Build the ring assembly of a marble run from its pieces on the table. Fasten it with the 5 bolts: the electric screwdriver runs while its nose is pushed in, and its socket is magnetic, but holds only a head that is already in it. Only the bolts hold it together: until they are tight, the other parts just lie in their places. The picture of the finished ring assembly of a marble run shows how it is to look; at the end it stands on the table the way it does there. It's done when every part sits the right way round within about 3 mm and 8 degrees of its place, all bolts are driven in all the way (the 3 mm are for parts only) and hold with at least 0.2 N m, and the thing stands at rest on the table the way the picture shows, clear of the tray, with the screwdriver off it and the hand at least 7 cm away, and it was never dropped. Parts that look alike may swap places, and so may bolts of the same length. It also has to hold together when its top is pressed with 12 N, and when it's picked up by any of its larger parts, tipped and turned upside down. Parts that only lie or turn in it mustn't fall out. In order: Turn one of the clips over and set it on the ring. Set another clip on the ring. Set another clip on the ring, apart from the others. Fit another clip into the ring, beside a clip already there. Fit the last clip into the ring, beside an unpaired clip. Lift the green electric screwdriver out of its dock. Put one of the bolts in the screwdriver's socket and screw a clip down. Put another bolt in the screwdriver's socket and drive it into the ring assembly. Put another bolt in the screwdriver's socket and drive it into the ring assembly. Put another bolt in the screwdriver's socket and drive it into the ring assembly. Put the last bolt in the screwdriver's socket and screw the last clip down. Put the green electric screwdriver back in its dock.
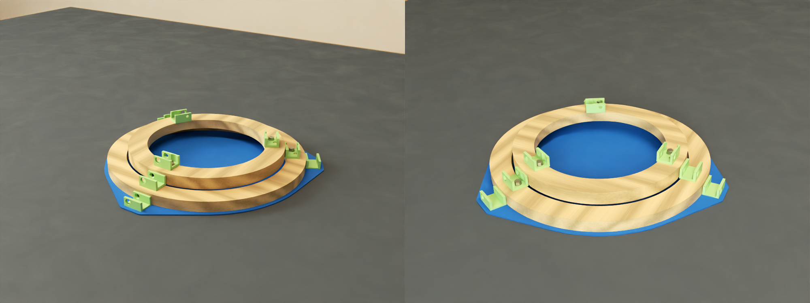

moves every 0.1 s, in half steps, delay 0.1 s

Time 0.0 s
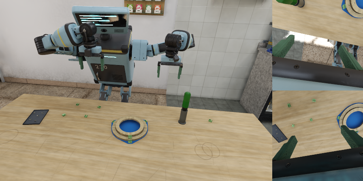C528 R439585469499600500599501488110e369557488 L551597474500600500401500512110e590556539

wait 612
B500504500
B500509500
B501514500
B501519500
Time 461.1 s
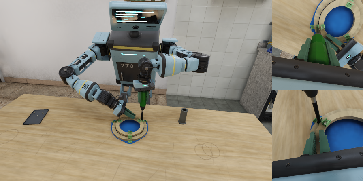C528 R501654452583554490488500401010e391607496 L513624448499600501402499483033e588569464

L499500498
L498500497
L496500498
L498500501
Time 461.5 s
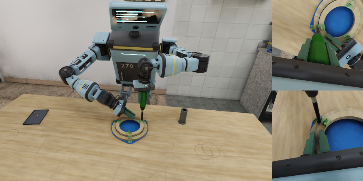C528 R501654452583554490488500401010e391607496 L513624447500600501401500483033e588569464

hold
L502500503
hold
hold
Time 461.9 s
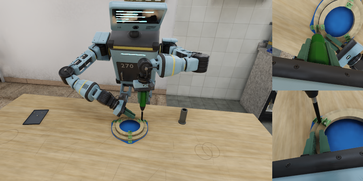C528 R501654452583554490488500401010e391607496 L513624448499600500402499483033e588569464

L501500502
hold
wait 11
L500502500
L499504498
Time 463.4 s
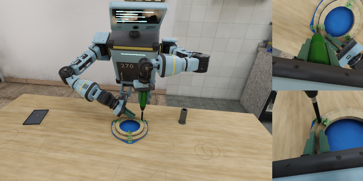C528 R501654452583554490488500401010e391607496 L513624448499600500402499483033e589569464

L499508498
L500510500
L500510500
hold
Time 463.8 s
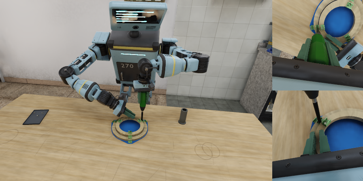C528 R501654452583554490488500401010e391607496 L513625448499600500401500483033e588570464

L500508500
L500508500
hold
L500508500
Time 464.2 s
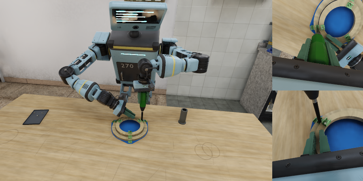C528 R501654452583554490488500401010e391607496 L513625448500600501401500483033e588570464

hold
L500508500
hold
hold
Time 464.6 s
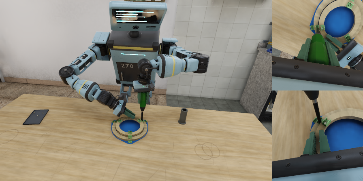C528 R501654452583554490488500401010e391607496 L513625448500600500401500483033e588570464

L500508500
hold
hold
L500508500
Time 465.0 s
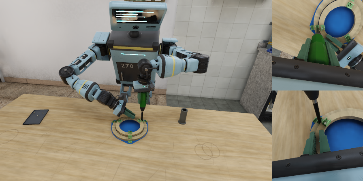C528 R501654452583554490488500401010e391607496 L513626448500600500401500483033e588570464

hold
hold
L500508500
hold
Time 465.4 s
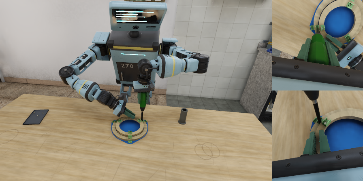C528 R501654452583554490488500401010e391607496 L513626448500600500401500483033e588570464

hold
L500508500
hold
hold
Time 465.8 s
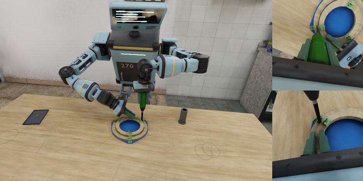C528 R501654452583554490488500401010e391607496 L513626448500600500401500483033e588570464

L499508498
hold
L500508500
hold
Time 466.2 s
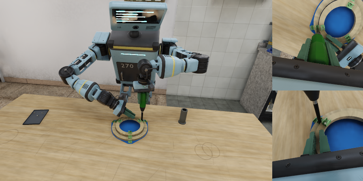C528 R501654452583554490488500401010e391607496 L513626448500600501401500483033e588570464

L500508500
hold
hold
L500508500
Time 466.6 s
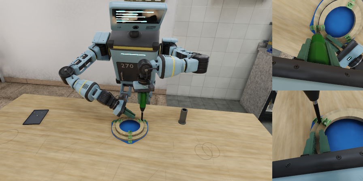C528 R501654452583554490488500401010e391607496 L513626448500600501401500483033e588570464

hold
hold
hold
hold
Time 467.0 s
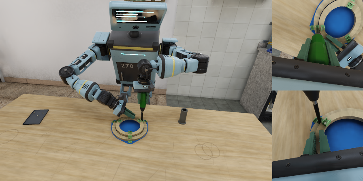C528 R501654452583554490488500401010e391607496 L513626448500600500402500483034e588570464

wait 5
L500506500
L499500498
L500492500
L500484500
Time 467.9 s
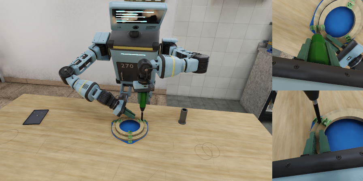C528 R501654452583554490488500401010e391607496 L513625448500600501401500483034e588570464

L500470500
L500452500
L499452498e499472503
L500462500
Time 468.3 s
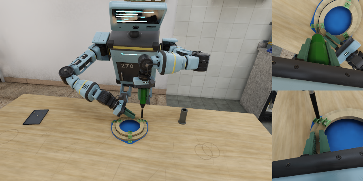C528 R501654452583554490488500401010e391606496 L513617448499600501401500483034e588566464

L500476500
hold
hold
hold
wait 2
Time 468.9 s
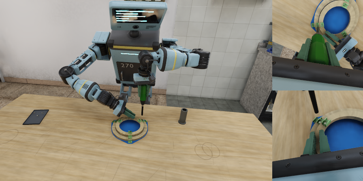C528 R501654452583554490488500401010e391606497 L513615448499600501401500483034e588564464

hold
hold
hold
hold
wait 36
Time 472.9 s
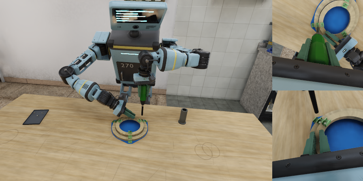C528 R501654452583554490488500401010e391606497 L513615448499600501401499483034e588564464

hold
hold
hold
hold
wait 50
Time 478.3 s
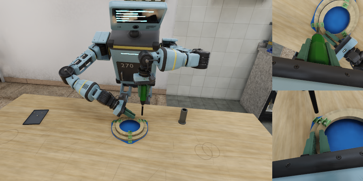C528 R501654452583554490488500401010e391606497 L513615448499600501401499483034e588564464

hold
hold
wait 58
R498500501
R497496502
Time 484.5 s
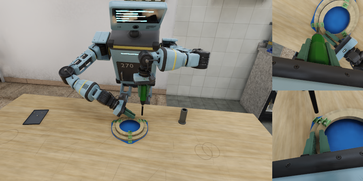C528 R501654452583554490488500401010e391606497 L513615448499600501401499483034e588564464

R491486501
R484474500
R461464505
R438460509
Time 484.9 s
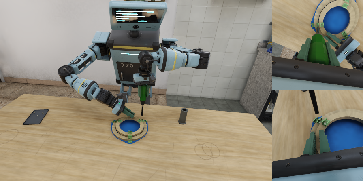C528 R498651452583555490488500401010e387603499 L513615448499600501401499483034e588564464

R422462509504502500500
R415468509511506503503e443470541
R409476508522514506500
R406486507533522508496
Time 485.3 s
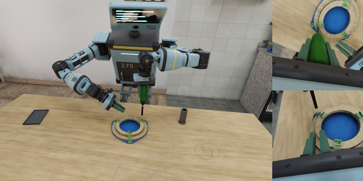C528 R480643454582557490484506402013e374597508 L513615448499600501401499483034e588565464

R401494506542528512500
R397502508548534513500
R395504504547538516500e469458537
R397504503547538516500
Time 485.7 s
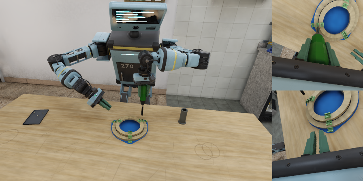C528 R458642455574567492460534415009e366589517 L513615448499600501401499483034e588565464

R395504504545542517500
R396506506543544517500
R393502504541546518500
R394502505541546518500
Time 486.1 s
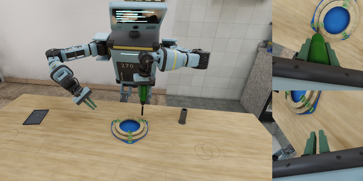C528 R435643456562578494431551448009e361583525 L513615448499600501401499483034e588565464

R394504505539548519500e488476526
R394502505536548518500
R395502504533550520500
R396502506531552521500
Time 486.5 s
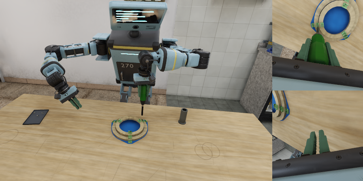C528 R411643457549587497413549492009e358579531 L513615448499600501401499483034e588564464

R396502506530552519500
R394502505527552519500
R394502505524554521500
R396500506522554522500e498486504
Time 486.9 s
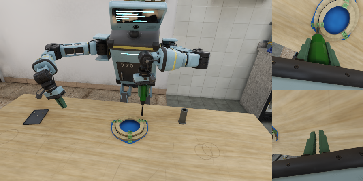C528 R387644458535594500413532538009e357577534 L513615448499600501401499483034e588564464

R395498504521556523500
R395500504519556524500
R400508504515554521500
R408516502512550521500
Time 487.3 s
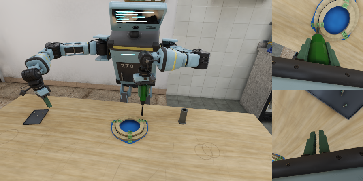C528 R364644459519598503435511575009e357575534 L513615448499600501401499483034e588565464

R429530503509538515500
R452544501504524511500
R472548500502514508500
R489544502
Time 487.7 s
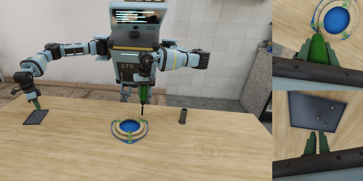C528 R350651459510599505455500590009e358578531 L513615448499600501401500483034e588565464

R498532501
R500520500
hold
hold
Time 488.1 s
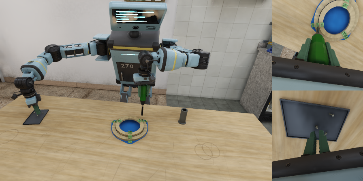C528 R349657459509599505457500590009e359580530 L513615448499600501401500483034e588565464

R501500502
hold
R500500500
hold
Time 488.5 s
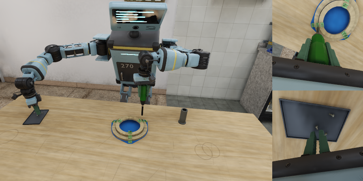C528 R349657460509599505457500590009e359580530 L513615448499600501401500483034e588565464

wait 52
R500504500500498500500
R498508501500494500500
R499512503500494500500
R501514502500494500500
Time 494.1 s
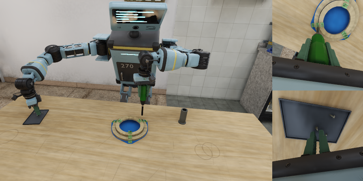C528 R349659460509599505454500589009e359580529 L513615448499600501401499483034e588565464

R500514500
R500512500
R500508500
R500504500
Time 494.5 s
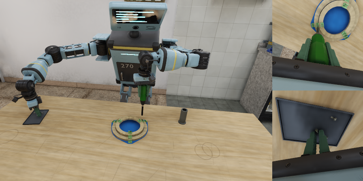C528 R349662460509599505452500588009e359581529 L513615448499600501401500483034e588565464

hold
R500502500500500500491
hold
hold
hold
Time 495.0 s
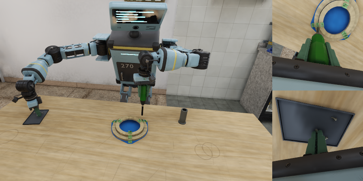C528 R349662460509599505452500588002e359581529 L513615448499600501401499483034e588565464

hold
hold
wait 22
R499498503 L500494500
R499490503e498490501 L499488498
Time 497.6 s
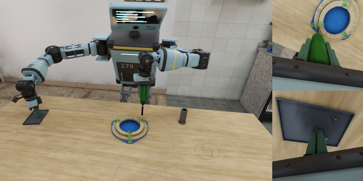C528 R349662460509599505452500588002e359581529 L513614448499600501401500483034e588565464

R502476499 L495478503500504500500
R507460500499496498500 L482468513500512500500e485478498
R523450503498486492500 L465464523498522501500
R551454504494470485500 L444466536500534500500
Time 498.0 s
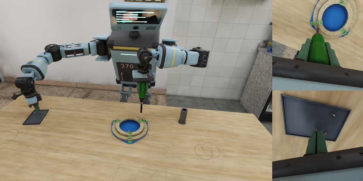C528 R352654460511599505448502586002e358578531 L509609450499600501400499492034e584561464

R579466507489456478500 L429472545500544500500
R597482510485446472500 L422476549500548500500
R604496510480442470500 L423478551500548500500e426484493
R608500510475442470500 L425482550500548500500
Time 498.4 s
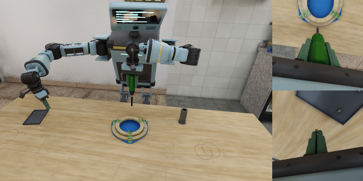C528 R372649462529596502422522558002e357577537 L492603461500600501404500527034e569558462

R610498509474442471500 L435488543500544500500
R610500509471442471500 L449498535500534500500
R609498507466444471500 L463500524499522503500
R608498510462446471500 L481506511501512502500
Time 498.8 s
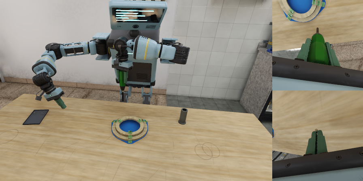C528 R396649464549587498413548513002e356579539 L480603469500600501414499552034e557558462

R608496510460448473500 L497508502
R610496509459450474500
R608498510454452474500
R608498510451454473500e503518486
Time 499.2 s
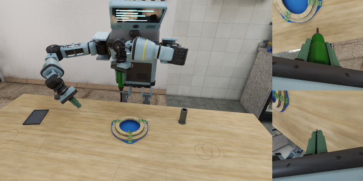C528 R420648466566575494429560463002e357583538 L480604469500600501415499553034e556559461

R610498509450456474500 Le501492502
R607496508446460476500
R607494511444462477500
R606496509443466476500
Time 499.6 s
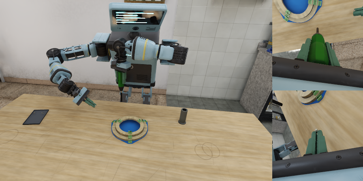C528 R443647469581558491458547423002e358589534 L480604469500600501415499553034e556558462

R605496507442468477500e520542472
R600496508445474479500
R595496506450478483500
R583498506460484487500
